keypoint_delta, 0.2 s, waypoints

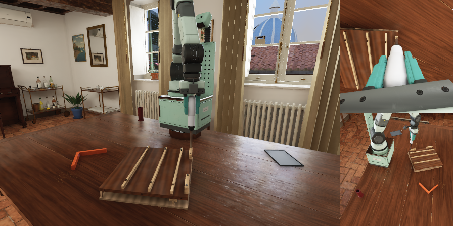R 87 176 735, 1 100 2, 100 -1 6, 34. Camera 406, 0 24 97, 100 1 0

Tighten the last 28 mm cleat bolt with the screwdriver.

R500500501532500501465502497
